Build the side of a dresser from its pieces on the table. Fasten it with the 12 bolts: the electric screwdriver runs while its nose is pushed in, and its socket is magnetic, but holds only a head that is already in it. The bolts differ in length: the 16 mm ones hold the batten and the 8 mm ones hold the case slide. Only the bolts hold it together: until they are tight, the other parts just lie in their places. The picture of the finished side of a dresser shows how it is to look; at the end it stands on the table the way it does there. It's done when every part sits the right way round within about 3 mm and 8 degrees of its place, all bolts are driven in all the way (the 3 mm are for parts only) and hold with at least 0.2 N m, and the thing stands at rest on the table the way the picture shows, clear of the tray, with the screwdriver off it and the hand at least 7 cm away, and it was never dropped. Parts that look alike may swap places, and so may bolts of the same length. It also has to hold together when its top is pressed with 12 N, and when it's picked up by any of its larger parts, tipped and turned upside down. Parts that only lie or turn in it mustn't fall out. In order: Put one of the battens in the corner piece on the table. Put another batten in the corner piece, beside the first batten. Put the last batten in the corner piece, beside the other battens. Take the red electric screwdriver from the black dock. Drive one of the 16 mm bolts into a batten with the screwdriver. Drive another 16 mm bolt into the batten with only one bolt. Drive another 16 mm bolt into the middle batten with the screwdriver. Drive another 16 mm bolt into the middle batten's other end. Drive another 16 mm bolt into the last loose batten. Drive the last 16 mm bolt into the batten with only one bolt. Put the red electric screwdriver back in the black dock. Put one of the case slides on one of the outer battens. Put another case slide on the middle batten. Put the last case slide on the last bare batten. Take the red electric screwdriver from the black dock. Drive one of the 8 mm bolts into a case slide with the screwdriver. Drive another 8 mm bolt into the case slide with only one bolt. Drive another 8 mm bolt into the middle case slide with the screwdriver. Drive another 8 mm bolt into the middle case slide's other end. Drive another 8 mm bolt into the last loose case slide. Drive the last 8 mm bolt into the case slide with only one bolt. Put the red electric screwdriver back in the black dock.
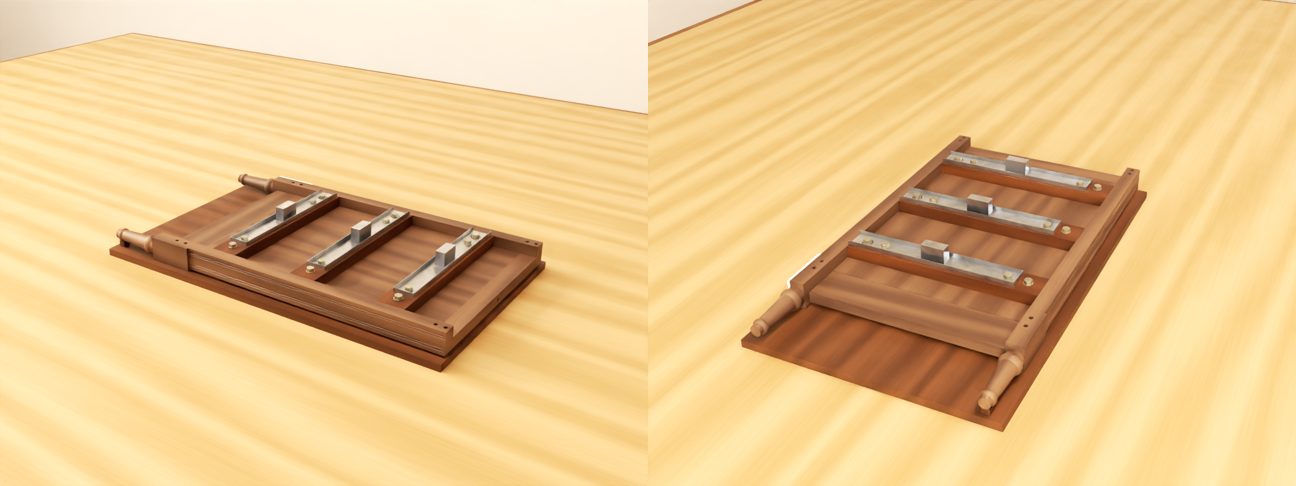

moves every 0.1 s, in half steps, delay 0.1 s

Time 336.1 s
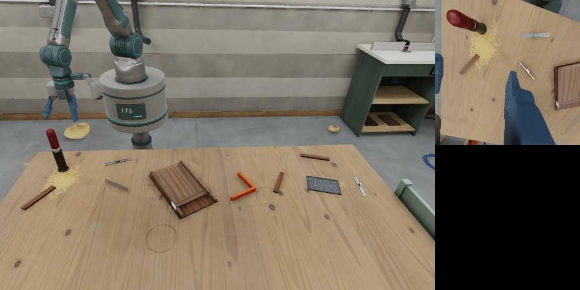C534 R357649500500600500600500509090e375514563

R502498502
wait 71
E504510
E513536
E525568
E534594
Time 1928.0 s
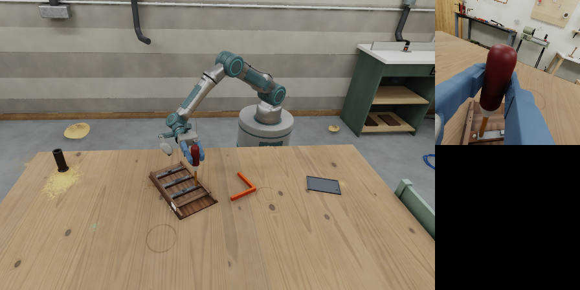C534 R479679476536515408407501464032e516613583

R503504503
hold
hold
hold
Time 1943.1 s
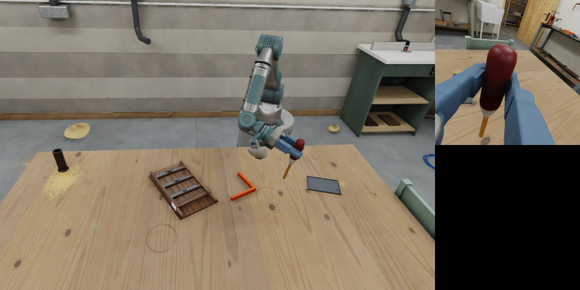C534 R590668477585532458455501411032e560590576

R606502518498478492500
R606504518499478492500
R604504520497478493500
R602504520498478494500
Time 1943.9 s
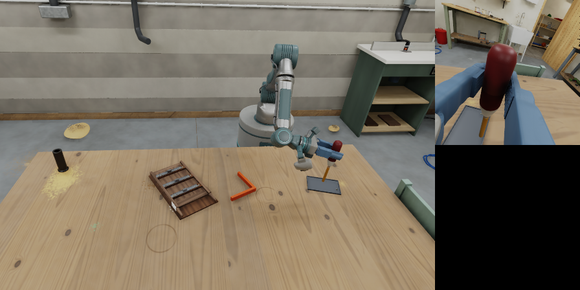C534 R636673483597521490489501401032e578598563

R572520510501478492500
R551522507500484494500
R530524505500490496500
R516522504
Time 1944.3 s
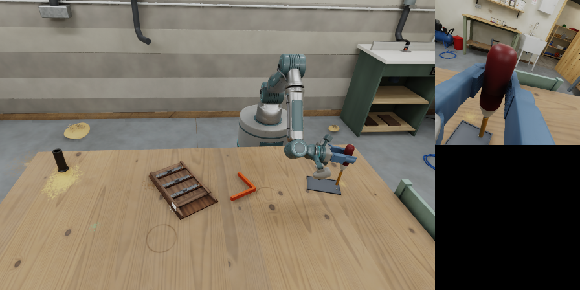C534 R648678485599516502502501400032e583605556

R506512502
hold
hold
hold
R500496502
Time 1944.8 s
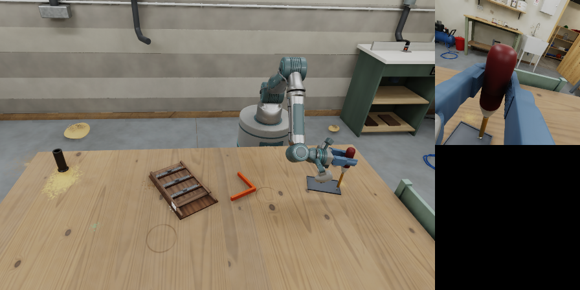C534 R648680485599516502502501400032e584607555

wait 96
R500502502
R500510500
R500512500
R500508502
R502504504
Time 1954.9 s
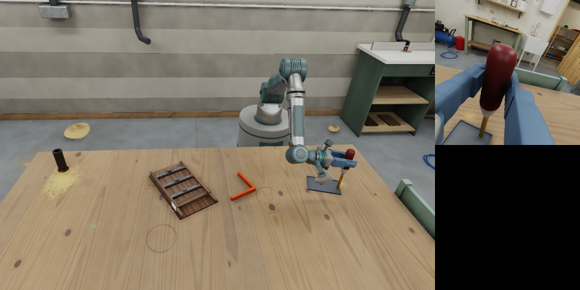C534 R649682484599516502502501400032e584608553

R502504504
R500502502498500502500
hold
R500498510500504500500
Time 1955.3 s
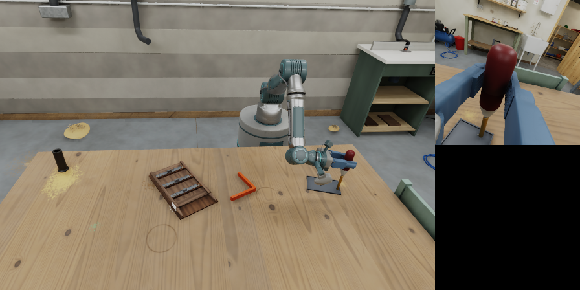C534 R649684485599517502502501400032e584608553

R502498520500508500500
R504498532500510500500
R504500538500510500500
R505500540502510500500
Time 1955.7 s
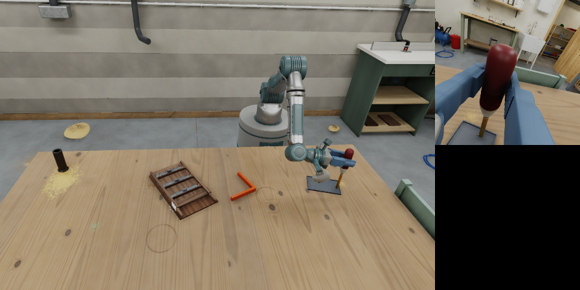C534 R649684489599516496496500400032e584603558

R504500540502510500500
R504498536500508502500
R505498532500504502500
R504498522502502500500
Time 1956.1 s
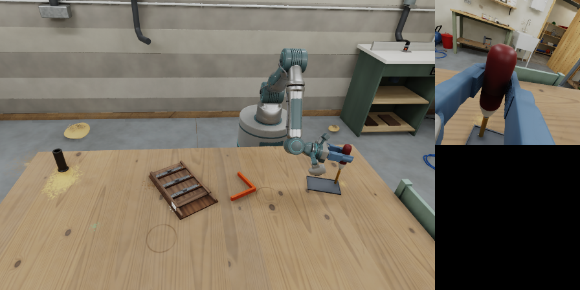C534 R650684495598517490489500401032e585599562

hold
hold
hold
R502494502
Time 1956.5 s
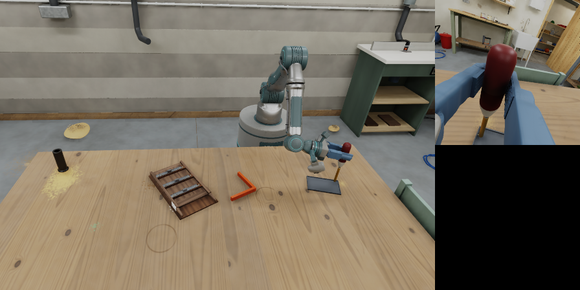C534 R650684498598517489489501401032e585597563

R502490502
R502486502
R500482504
R503480510494496503500
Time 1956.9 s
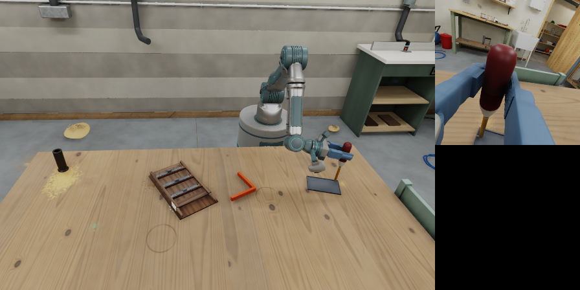C534 R650682498598517489489501401032e585596564

R506480517488490503500
R509482531481480506500
R511488545474474508500
R510494556466468508500
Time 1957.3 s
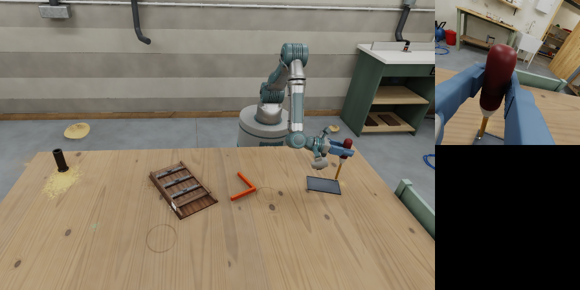C534 R652679502598519497499490400032e586594567

R506500563463462508500
R498504564462458508500
R492508564461458509500
R486512561461458507500
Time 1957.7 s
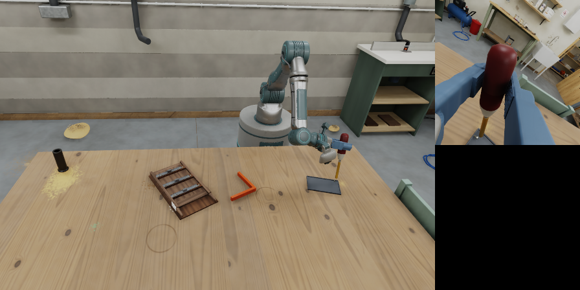C534 R653680515595527517526465410032e587592569

R480518557463458504500
R472522551463456504500
R468524548463456503500
R464524543463456503500
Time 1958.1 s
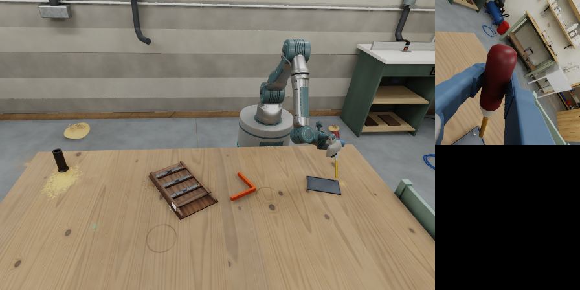C534 R648685526585538536552444435032e588592569

R459524535465454501500
R452524527467452501500
R447528522468452500500
R444530514468452500500
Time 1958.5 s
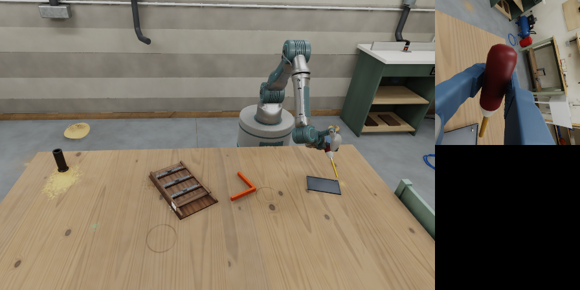C534 R641690532573548549567433467032e588592569

R443530505469452499500
R443530496470450500500
R443528489473450499500
R445526480473450499500
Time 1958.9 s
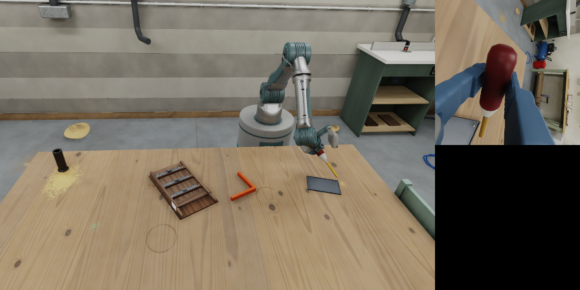C534 R628697533551561560570430512032e589595565

R445524473476448498500
R448520465476446500500
R451518458478446500500
R456514453480446500500
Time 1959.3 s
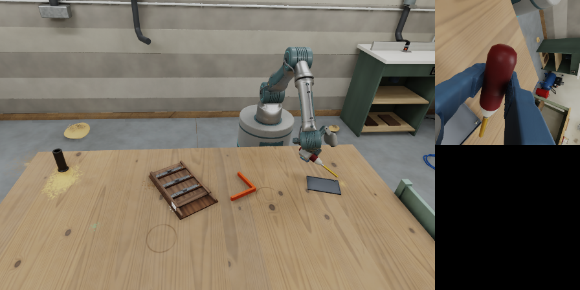C534 R618702528531570564560433544032e590599562

R459512448481446501500
R468508441482446501500
R474506438483444502500
R481502433486444503500
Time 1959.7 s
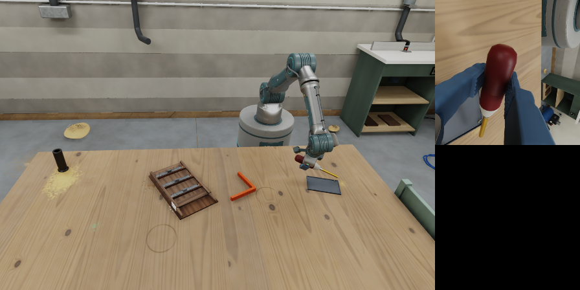C534 R609705515504580560533442574032e595605557

R486498432488444505500
R492492429490444507500
R502488427490442507500
R512486427493442508500
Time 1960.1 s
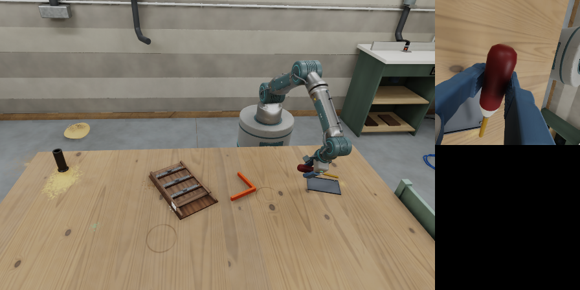C534 R606705501478584550502449586032e602612553

R521486429496444510500
R528486430497444513500
R533486433498444514500
R542488439499444518500
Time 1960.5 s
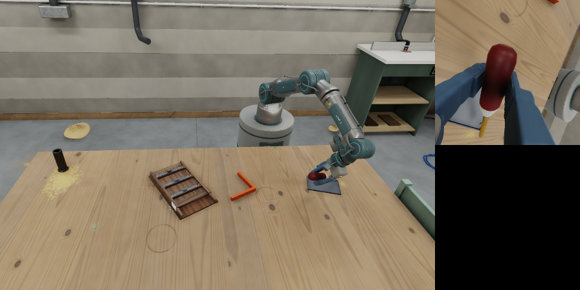C534 R610703487457582537474450583032e610620550

R550488444499446520500
R557488449501448522500
R560488454503450523500
R555494465505456523500
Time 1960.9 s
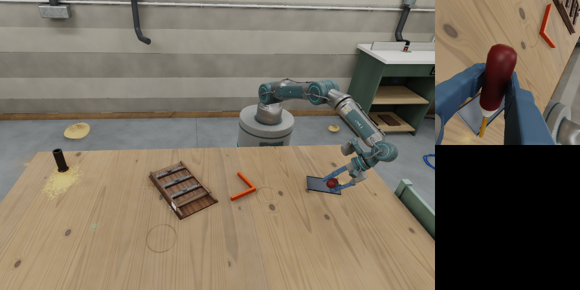C534 R621701474433573514450443565032e626635549

R547498474505466519500
R533504483502476514500
R521506491501484510500
R508504498
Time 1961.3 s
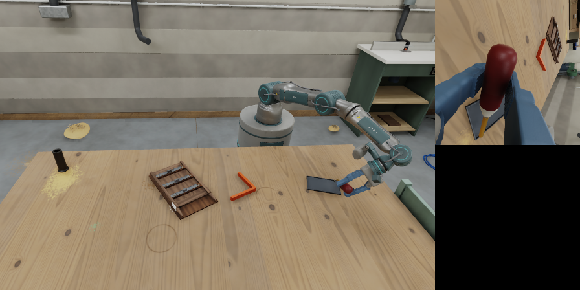C534 R630701468424564500445435552032e632643550

hold
hold
hold
hold
hold
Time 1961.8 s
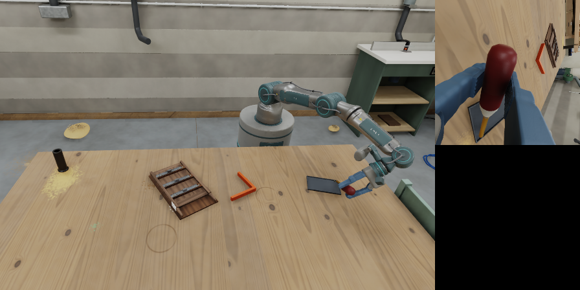C534 R632702468422563498445433550032e634646550

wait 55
R498496503496496495500
R498496503491488485500
R498494503487482472500
R498494503486478461500
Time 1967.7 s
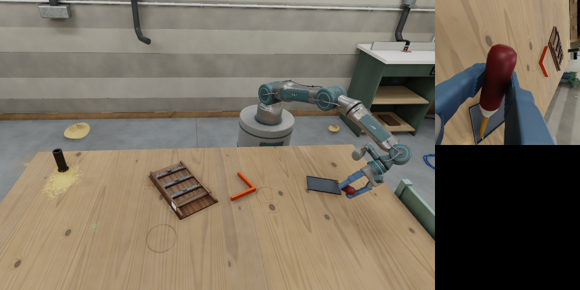C534 R631702468428569489436441549032e631630554

R498498503486474456500
R497502503488472454500
R499506501490472454500
R499508498493474452500
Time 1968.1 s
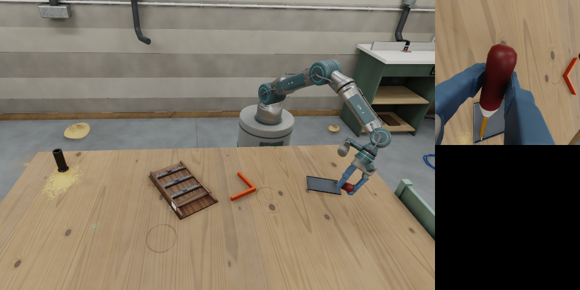C534 R631704468453584472415466541032e623611561

R501510497495474453500
R502510495498472454500
R502512495499474457500
R503510495501480462500
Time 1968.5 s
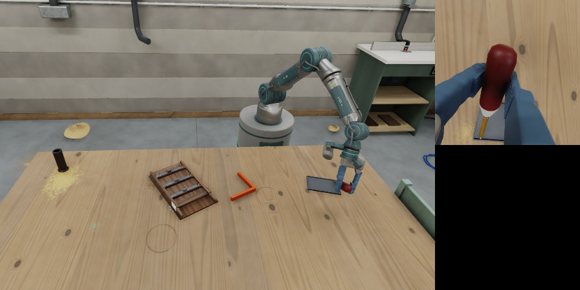C534 R632707467492592463402501522032e608598567

R501506496501486475500
R500500498500494488500
R500498500
hold
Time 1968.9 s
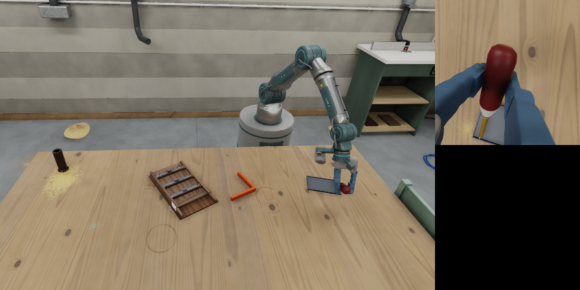C534 R632708466505593462402512516032e604597567

hold
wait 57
R498496502500498498500
R498500500499496494500
R498500500499496492500
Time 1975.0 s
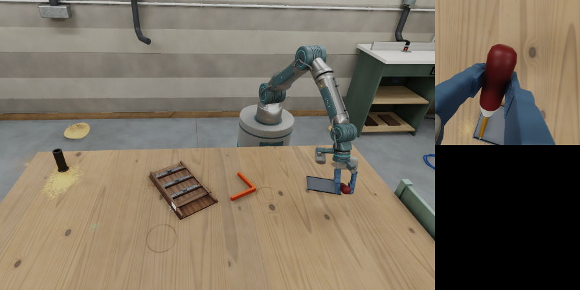C534 R632709466506592462402512515032e604597567

R498500502
hold
R500496506
R500496506
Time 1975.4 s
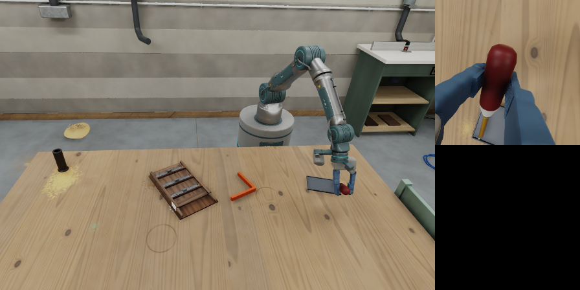C534 R632709466509592462402515514032e603597566

R500496506
R500498506500498494500
R502498504497492486500
R502498504498492486500
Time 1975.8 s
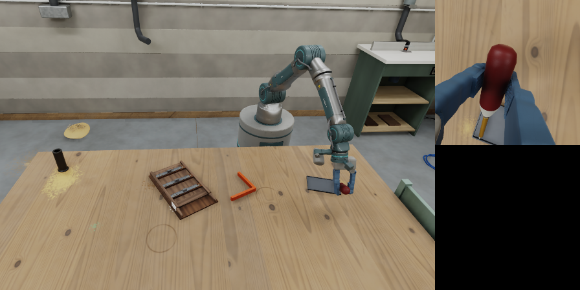C534 R632709466512592462402518513032e602596567

hold
R500496504500498500500
R498496504502502506500
R496496506504506512500
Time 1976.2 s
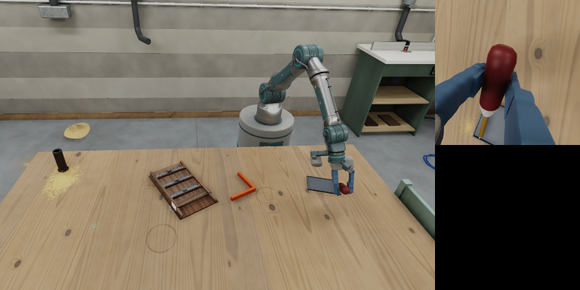C534 R632710466517591461403522510032e601596567

R496496508505512520500
R494494508506514526500
R494494508505516528500
R498494504504508514500
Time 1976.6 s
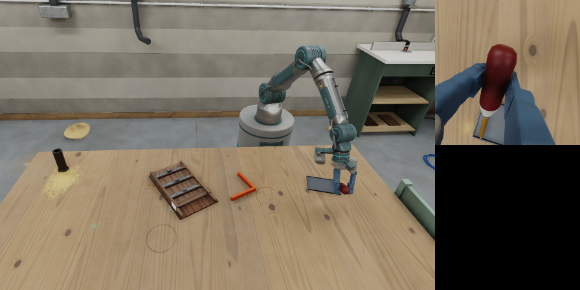C534 R631709467500593464402507519032e607598566

R502498500498496490500
R504498499493486475500
R504496499491482471500
R504496498494486478500
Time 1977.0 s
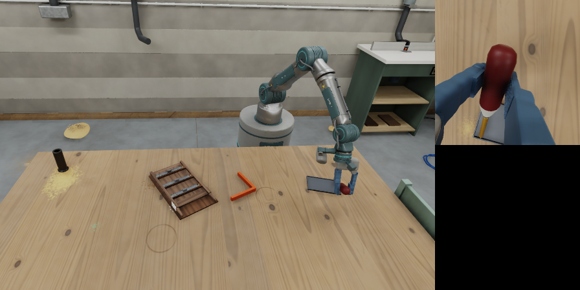C534 R632710467505593464402511517032e605597567

R500496498
R500494500
R498490498
R496488494
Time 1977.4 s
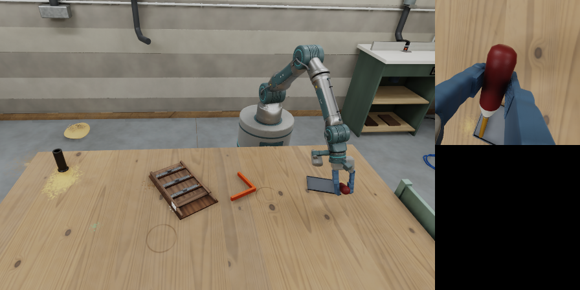C534 R633709466515591462403521511032e602596567

R496484494
R496482494
R498480496
R498484498
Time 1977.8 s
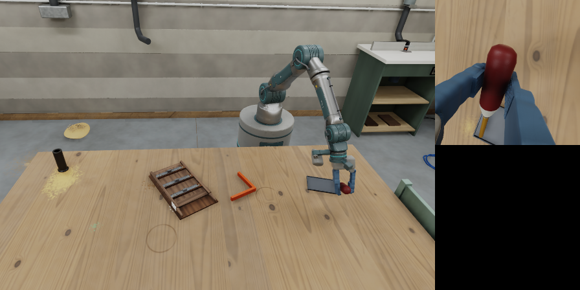C534 R632707465515591462403521511032e601596567

hold
hold
hold
hold
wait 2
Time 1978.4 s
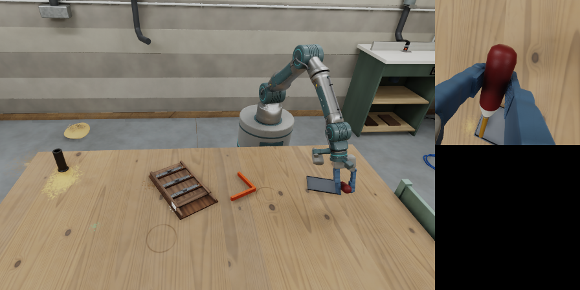C534 R632706464515591462403521511032e601596567

hold
hold
hold
hold
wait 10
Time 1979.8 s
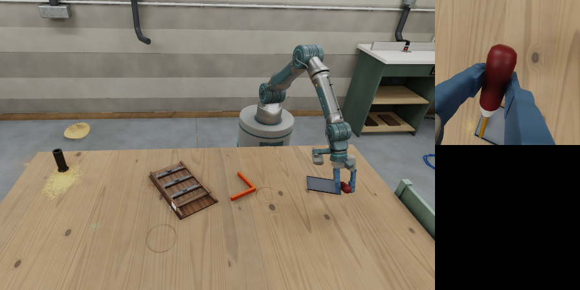C534 R632706464515591462403521511032e601596567

hold
hold
hold
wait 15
R494486502
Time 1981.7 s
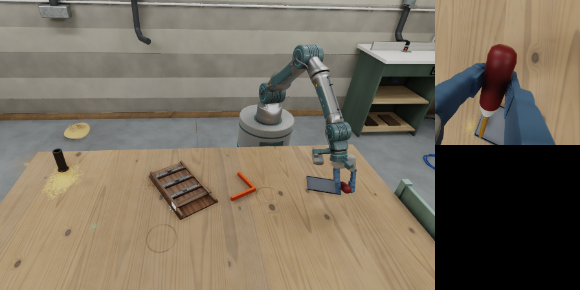C534 R632706464515591462403521511032e601596567

R484474500500502500500
R466464497502506502500
R442464497506512506500
R420466494508516510500
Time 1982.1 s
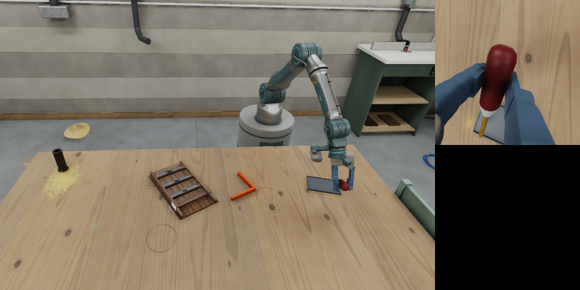C534 R625701463512592463403518515032e599594568

R404468491506520512500
R395470492507520514500
R391472496506522515500
R388474498505522515500
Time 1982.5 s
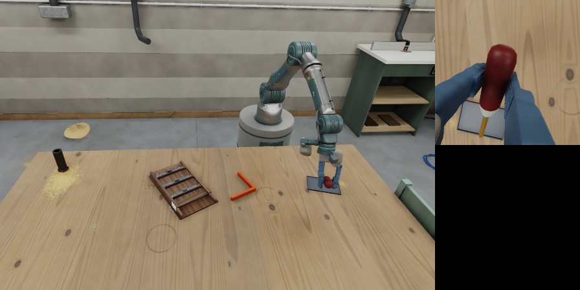C534 R604695462498594467405508529032e593593568

R386476499503522514500
R385476500504520513500
R385476500504520516500
R387474500503522516500
